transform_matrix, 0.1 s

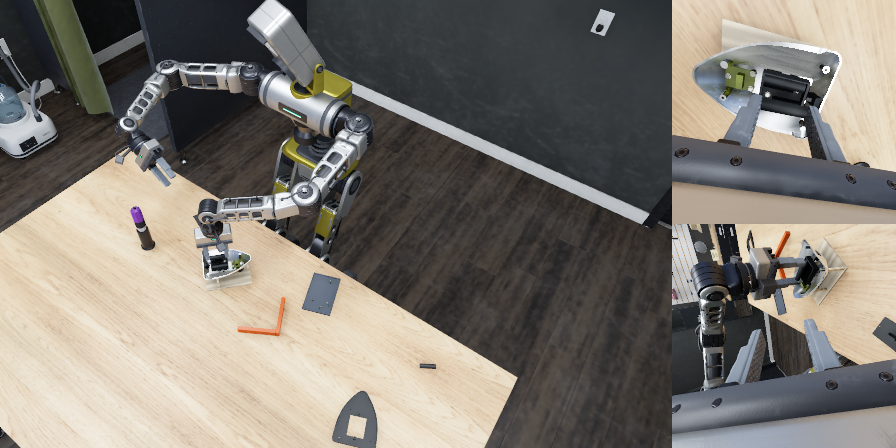R 487 -212 1034, 8 87 -49, 16 -49 -85, 44. L 537 19 867, 2 0 -100, 76 -65 1, 49. Base. Camera 1165 852 2222, -55 -34 -76, -58 82 5
right matrix: 0.983 0.162 0.083 0.487 0.007 -0.493 0.870 -0.212 0.182 -0.855 -0.486 1.034; gripper: 0.044
left matrix: 0.647 0.762 0.021 0.537 0.763 -0.647 0.002 0.019 0.015 0.015 -1.000 0.867; gripper: 0.049
base: 0.000 0.000 0.000

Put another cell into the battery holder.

right matrix: 0.984 0.160 0.082 0.487 0.007 -0.493 0.870 -0.212 0.180 -0.855 -0.486 1.034
left matrix: 0.660 0.751 0.019 0.538 0.751 -0.660 0.021 0.022 0.028 0.001 -1.000 0.863; gripper: 0.046
